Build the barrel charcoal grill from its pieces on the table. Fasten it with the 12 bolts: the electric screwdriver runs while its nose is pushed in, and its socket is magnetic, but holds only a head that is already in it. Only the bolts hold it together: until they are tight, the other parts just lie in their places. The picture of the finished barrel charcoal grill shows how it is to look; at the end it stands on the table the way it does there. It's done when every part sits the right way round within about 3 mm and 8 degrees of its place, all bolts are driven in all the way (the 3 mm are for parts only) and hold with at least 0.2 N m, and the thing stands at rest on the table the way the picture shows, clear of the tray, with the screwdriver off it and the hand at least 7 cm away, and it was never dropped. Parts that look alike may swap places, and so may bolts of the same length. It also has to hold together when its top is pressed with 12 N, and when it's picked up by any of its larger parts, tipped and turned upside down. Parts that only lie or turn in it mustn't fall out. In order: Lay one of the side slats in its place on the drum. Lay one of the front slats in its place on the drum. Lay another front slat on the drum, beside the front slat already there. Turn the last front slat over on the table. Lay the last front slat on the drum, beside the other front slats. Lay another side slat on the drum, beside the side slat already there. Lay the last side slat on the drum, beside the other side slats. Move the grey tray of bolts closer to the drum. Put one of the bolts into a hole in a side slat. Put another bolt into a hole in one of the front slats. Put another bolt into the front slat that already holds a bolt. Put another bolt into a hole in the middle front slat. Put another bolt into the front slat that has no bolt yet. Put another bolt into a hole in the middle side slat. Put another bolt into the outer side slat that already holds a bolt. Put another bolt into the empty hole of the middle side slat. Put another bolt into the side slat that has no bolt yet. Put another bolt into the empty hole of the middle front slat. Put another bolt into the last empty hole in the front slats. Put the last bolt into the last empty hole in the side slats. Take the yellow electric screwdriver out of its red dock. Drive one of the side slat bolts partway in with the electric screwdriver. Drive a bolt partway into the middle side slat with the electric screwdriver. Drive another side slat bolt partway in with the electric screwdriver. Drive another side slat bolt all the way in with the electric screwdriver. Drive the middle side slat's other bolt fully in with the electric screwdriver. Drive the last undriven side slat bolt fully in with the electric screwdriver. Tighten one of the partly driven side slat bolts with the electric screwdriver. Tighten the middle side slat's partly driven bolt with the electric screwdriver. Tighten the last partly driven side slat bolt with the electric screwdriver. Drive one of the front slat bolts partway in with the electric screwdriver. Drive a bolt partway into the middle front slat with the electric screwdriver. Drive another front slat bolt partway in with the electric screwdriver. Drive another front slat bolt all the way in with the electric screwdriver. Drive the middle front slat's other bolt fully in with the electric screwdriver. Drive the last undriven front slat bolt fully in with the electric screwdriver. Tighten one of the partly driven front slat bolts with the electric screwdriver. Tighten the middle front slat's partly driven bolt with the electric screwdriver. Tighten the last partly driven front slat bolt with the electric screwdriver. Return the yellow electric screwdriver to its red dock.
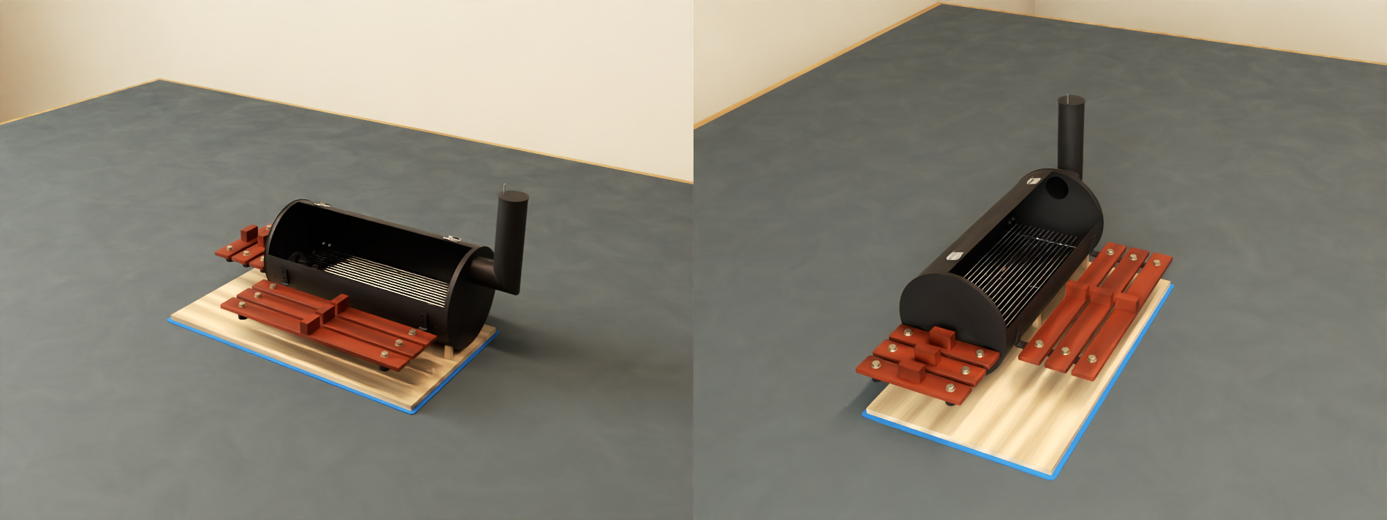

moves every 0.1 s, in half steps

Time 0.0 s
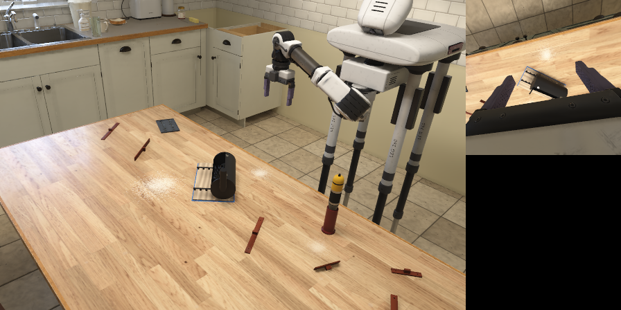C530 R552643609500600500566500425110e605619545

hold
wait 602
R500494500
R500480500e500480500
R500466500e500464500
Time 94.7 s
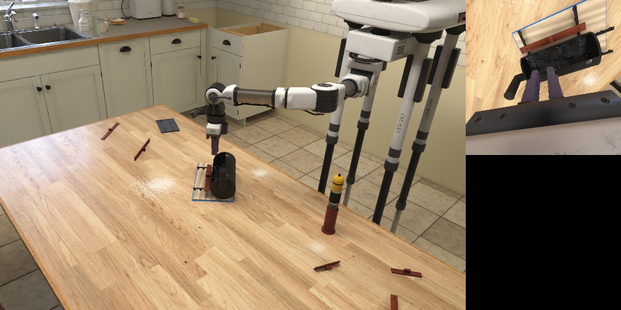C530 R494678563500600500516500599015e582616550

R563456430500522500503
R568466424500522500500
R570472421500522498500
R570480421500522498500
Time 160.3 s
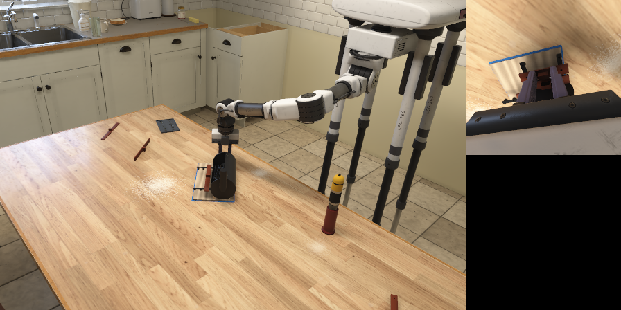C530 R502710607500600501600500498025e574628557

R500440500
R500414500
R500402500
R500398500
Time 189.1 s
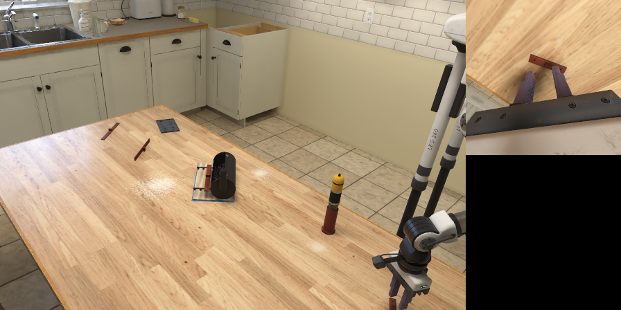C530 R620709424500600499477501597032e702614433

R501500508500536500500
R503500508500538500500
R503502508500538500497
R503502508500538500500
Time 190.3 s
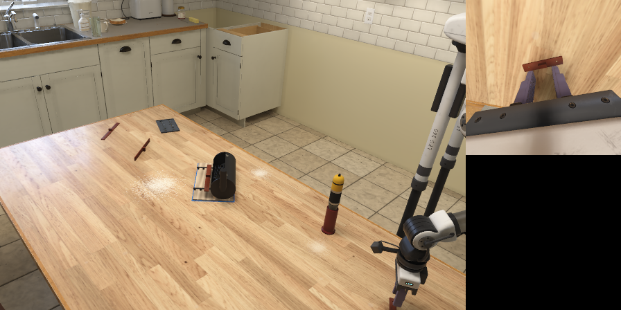C530 R621711427500600500532500595031e703615433

hold
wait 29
R500508500
R498520498
R498532498500502498500
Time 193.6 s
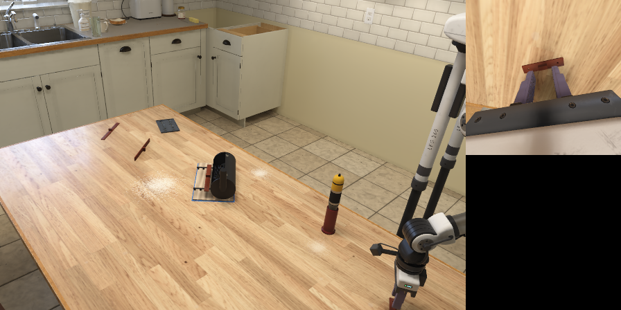C530 R621713427500600500532500595031e703616433

R498538498
R498534498
R500524500
R500514500
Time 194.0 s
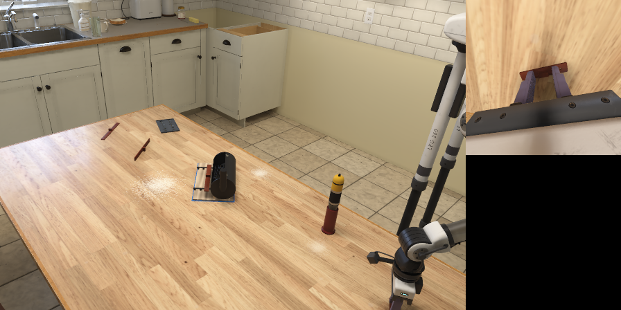C530 R621720427501600500533500594031e701620433

R500510500
hold
hold
R500500498500500500492
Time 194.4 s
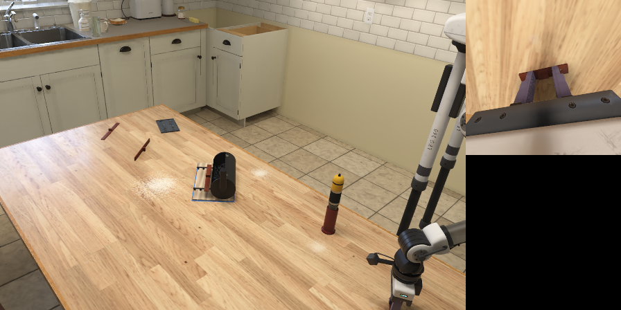C530 R621721427500600500533500594031e700621433

hold
hold
hold
R500500502500500500492
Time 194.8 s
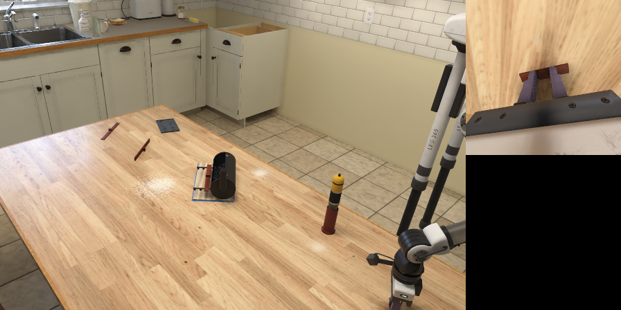C530 R621721426500600500533500594019e700621433

R500500502500500500492
R500500500500500500492
hold
hold
R500500500500500500493
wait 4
R500498500
R500480500
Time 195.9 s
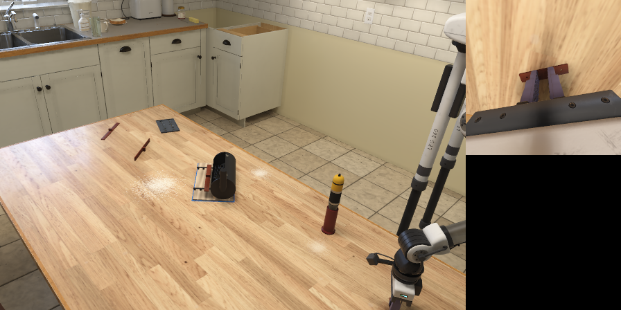C530 R621721427500600500533500594017e700621433

R500456500
R500430500
R500412500
R500402500
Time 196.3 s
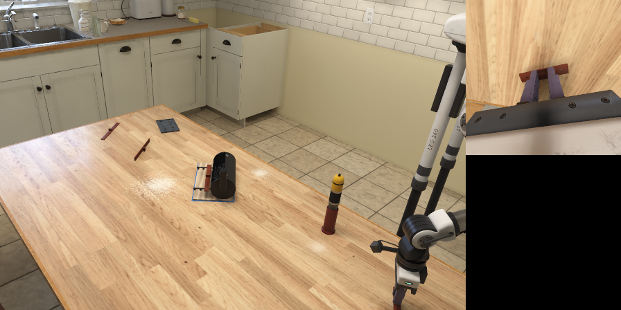C530 R621707426500600499533500594017e703613434

R500400500
R500400500
R498402500
R498406500
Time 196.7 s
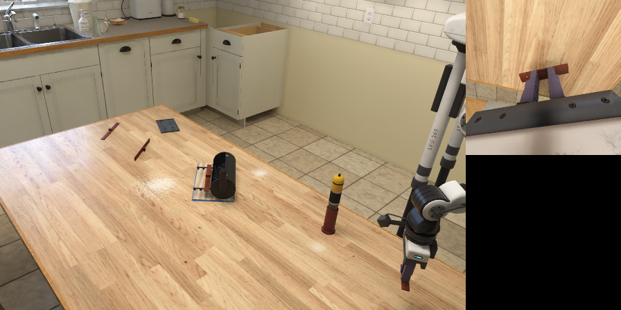C530 R620686427500600500533500594017e706601436

R500410500
R500426500
R500450498
R500476498
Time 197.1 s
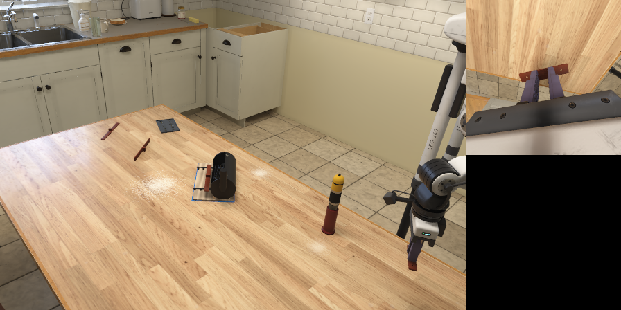C530 R620670427500600500533500594017e708593438

R500492500
hold
R500500500
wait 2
B500499500
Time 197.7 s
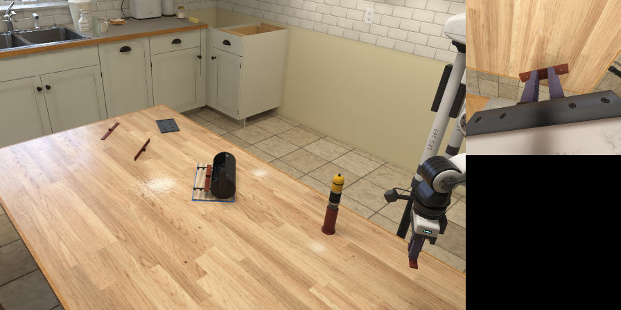C530 R620669427500600500533500594017e708593438

B500497500
B500495500
B501494500
B501492500
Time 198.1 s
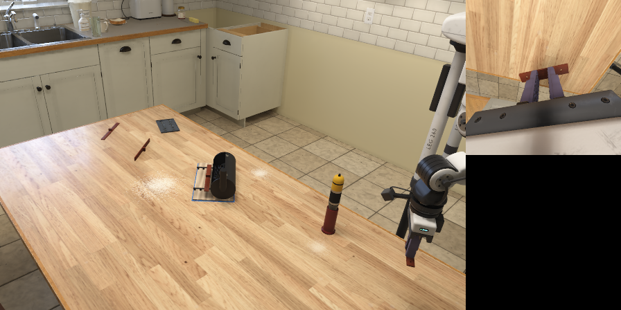C530 R619669428500600500533500594017e707593439

B501490500
B501488500
B501486500
B501484500
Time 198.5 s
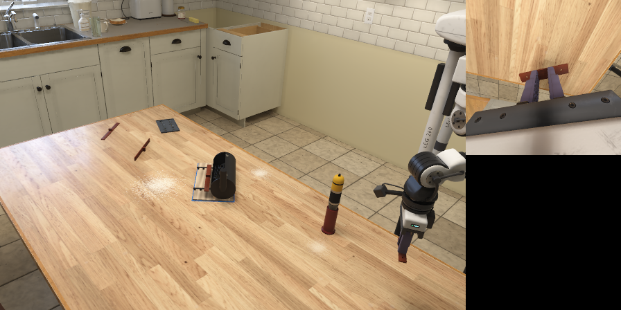C530 R615669432500600500533500594017e703593442

B502482500
B502480500
B502479500
B502478500
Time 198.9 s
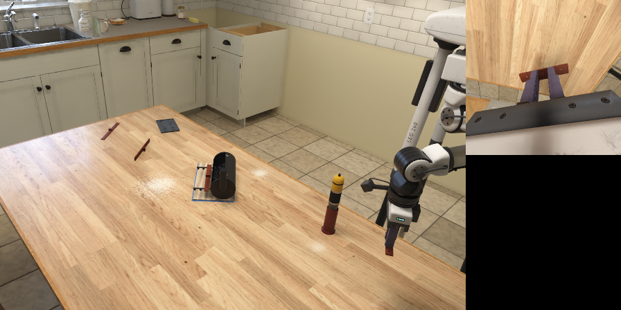C530 R608669438500600500533500594017e697593448

B502476500
B502474500
B502472500
B503470500
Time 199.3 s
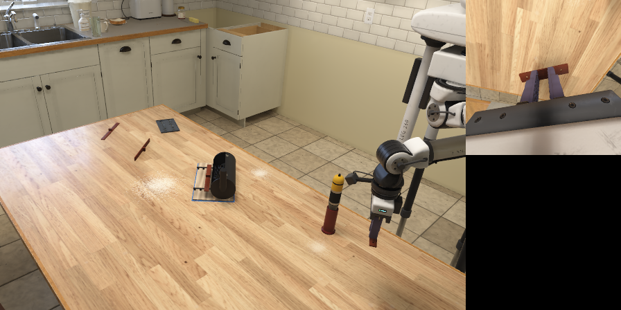C530 R600669445500600500533500594017e689593456

B503469500
R500500500 B503468500
B503467500
B503465501
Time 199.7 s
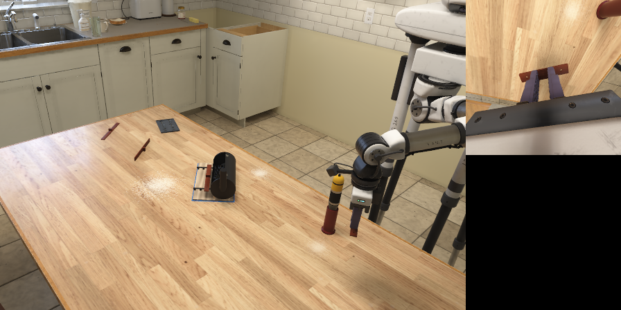C530 R590669455500600500533500594017e679593465

B503464501
B503463500
B503461500
B504460500
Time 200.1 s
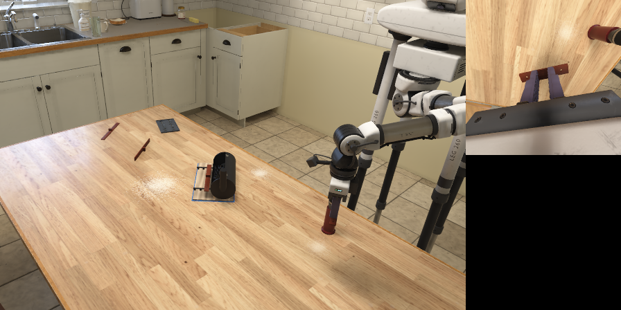C530 R578669466500600500533500594017e667593476

B504459500
B504459500
B504458500
B504457500
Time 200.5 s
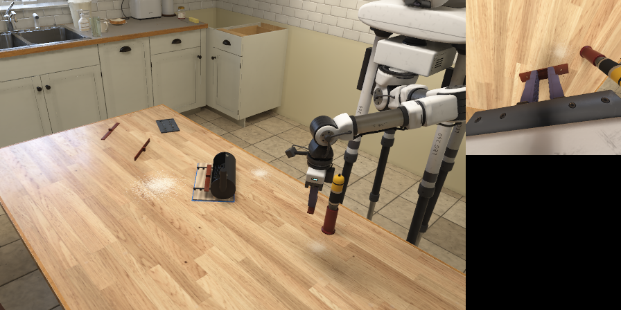C530 R565669478500600500533500594017e654593488

B504455500
B504455500
B504454500
B504454500
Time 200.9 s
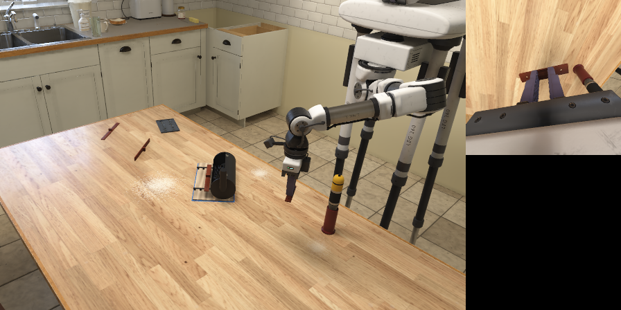C530 R551669491500600500533500594017e640593501

B504453500
B504453500
B504453500
B504453500
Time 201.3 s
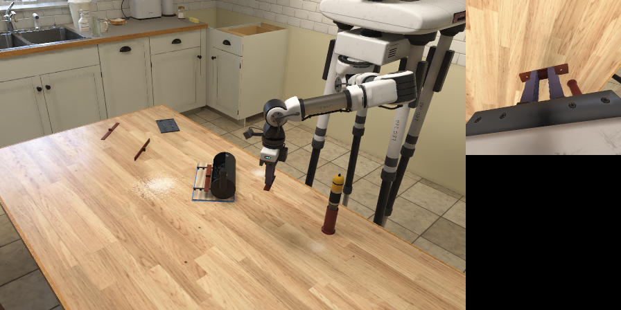C530 R536669505500600500533500594017e625593514

B504452500
B504452501
B504452501
B504453500
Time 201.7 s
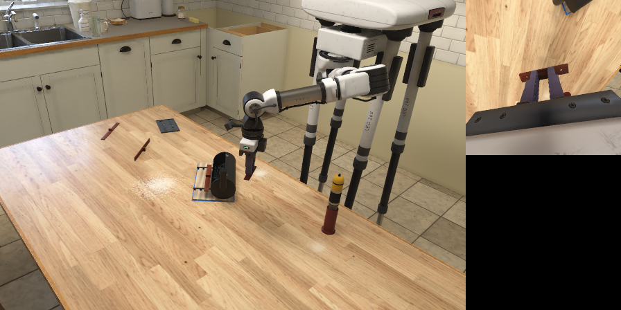C530 R521669518500600500533500594017e611593528

B504453500
B504453500
B505452500
B505453500
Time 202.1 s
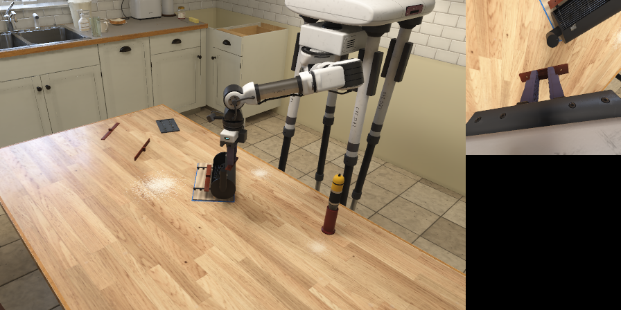C530 R506669532500600500533500594017e596593542

B504454500
B504454500
B504455500
B504456500
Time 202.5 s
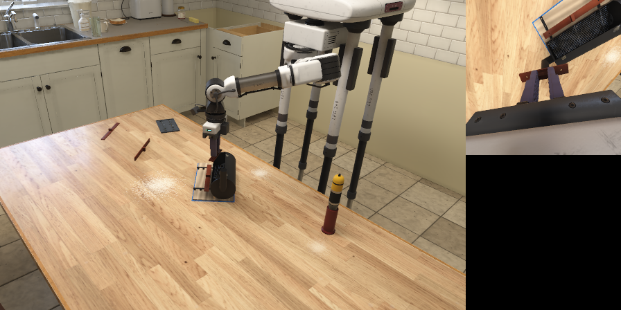C530 R492669545501600500533500594017e581593555

B504456500
B504457500
B503458500
B503459500
